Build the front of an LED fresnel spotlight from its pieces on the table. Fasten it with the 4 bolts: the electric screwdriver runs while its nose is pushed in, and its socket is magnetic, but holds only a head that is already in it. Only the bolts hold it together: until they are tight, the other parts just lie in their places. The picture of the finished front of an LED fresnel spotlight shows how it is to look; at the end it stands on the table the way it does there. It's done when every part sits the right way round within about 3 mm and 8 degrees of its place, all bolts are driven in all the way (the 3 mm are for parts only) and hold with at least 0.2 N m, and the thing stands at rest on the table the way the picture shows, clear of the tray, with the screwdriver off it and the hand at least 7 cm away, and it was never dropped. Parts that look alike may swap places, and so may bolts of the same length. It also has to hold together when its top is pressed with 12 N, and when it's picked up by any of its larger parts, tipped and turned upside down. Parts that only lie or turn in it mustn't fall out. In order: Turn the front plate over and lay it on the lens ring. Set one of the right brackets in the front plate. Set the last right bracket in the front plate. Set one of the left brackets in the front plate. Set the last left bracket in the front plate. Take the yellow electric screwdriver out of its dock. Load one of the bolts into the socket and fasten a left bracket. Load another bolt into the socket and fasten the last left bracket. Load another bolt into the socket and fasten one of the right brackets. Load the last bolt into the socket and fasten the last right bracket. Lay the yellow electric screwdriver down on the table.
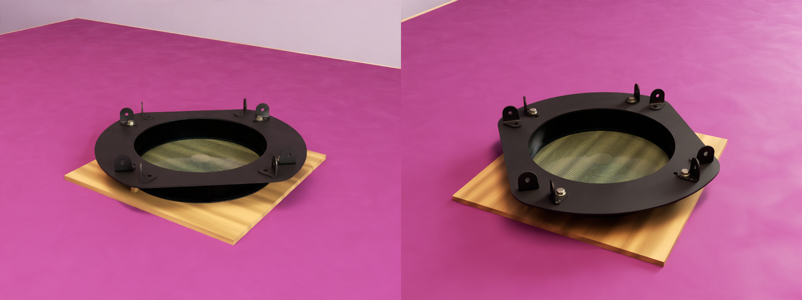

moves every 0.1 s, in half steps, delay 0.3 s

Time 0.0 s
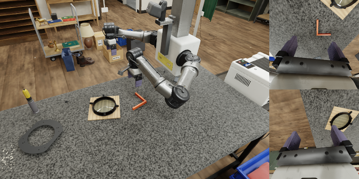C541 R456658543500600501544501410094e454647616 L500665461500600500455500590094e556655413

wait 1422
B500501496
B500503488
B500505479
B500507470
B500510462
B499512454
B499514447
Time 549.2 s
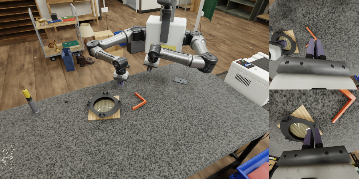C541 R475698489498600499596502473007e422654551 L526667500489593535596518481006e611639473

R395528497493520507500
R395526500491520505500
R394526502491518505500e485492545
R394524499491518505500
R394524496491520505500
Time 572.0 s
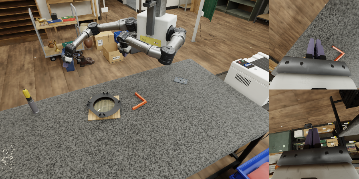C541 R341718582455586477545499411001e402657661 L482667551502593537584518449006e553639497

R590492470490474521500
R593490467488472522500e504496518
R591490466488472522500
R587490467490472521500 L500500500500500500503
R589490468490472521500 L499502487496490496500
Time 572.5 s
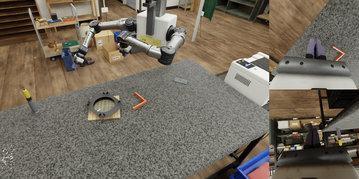C541 R364716575448574457565502424001e404656671 L482667551502593537584518449006e553639497

R590490467490472521500 L499504473493476490500
R591492466490472521500 L499504465490468487500
R593492467490472521500 L500506462489468486500
R593490470490474521500 L500506462489468486500
R594488471490474521500 L498506463492468486500
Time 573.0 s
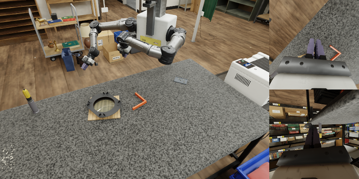C541 R388713566448558438581510442001e404658673 L482668548502594534590513458008e553639497

R596488470488472522500e501524477 L498504463490468487500e504480499
R597488469488472522500 L500506462489468486500
R598486467490472521500 L500504462489466486500
R598490467490472521500 L501506463491466484500
R597490469490472521500 L501506466490468487500
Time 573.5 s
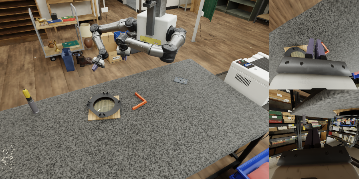C541 R412710558456542421590522462001e405664669 L481669538505596527599498485008e555635496

R596492470488472522500e505536459 L504508469490468487500
R594492471488472522500 L505508470489468486500
R594492471490472521500 L505508470489468486500
R595492473490472521500 L505508473490468487500e501484501
R595490473490474521500 L509510475490468487500
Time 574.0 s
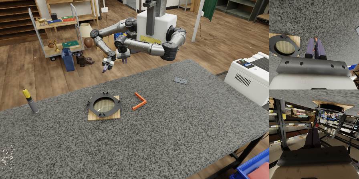C541 R438707550470526408591537481001e406674660 L482671529511597521598486516008e555632496

R595490473490474521500e513530444 L512512478491468484500
R596490470490472521500 L512514480491468484500
R596488470488472522500 L512512486490468487500
R598490473490472521500e520526437 L513514488490468487500
R600492474490472521500 L517516489489468486500
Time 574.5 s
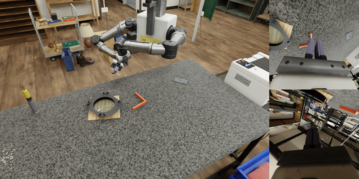C541 R463705543490513401585553498001e409683647 L484674523518597517586476544008e556629496

R597492474490472521500 L517518489489468486500
R597492474488472522500e523514428 L519520493489468486500
R597492477490472521500 L520520495492468486500
R597492477491472522500 L521522499492468486500
R594492477491472522500e529502426 L523526501490468487500
